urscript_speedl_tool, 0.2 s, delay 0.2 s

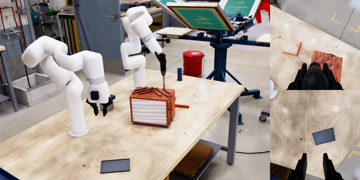R -209 617 1229, 0 100 0, 97 0 -23, 34. L 132 515 1660, 50 86 -8, -13 -2 -99, 34. Camera 907, -3 39 92, 100 7 0

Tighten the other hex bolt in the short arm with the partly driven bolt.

speedl(in_tool([0.000, 0.000, 0.000, 0.00, 0.00, 0.00]), a=5) # right
rq_move(157) # right
speedl(in_tool([0.000, 0.000, 0.000, 0.00, 0.00, 0.00]), a=5) # left
rq_move(255) # left
